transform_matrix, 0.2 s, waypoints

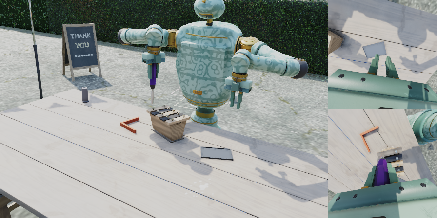R 453 -122 304, 0 -1 -100, -93 38 -1, 28. L 419 311 238, 0 0 -100, 1 100 0, 20. Base. Camera 1628 649 692, -80 -47 -38, -52 85 4
right matrix: -0.375 -0.927 0.002 0.453 -0.927 0.375 -0.008 -0.122 0.007 -0.005 -1.000 0.304; gripper: 0.028
left matrix: -1.000 0.009 -0.005 0.419 0.009 1.000 0.004 0.311 0.005 0.004 -1.000 0.238; gripper: 0.020
base: 0.000 0.000 0.000

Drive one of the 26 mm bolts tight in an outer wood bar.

right matrix: -0.375 -0.927 0.001 0.454 -0.927 0.375 -0.001 -0.114 0.001 -0.001 -1.000 0.291; gripper: 0.000
left matrix: -1.000 0.009 -0.004 0.418 0.009 1.000 0.004 0.311 0.004 0.004 -1.000 0.239
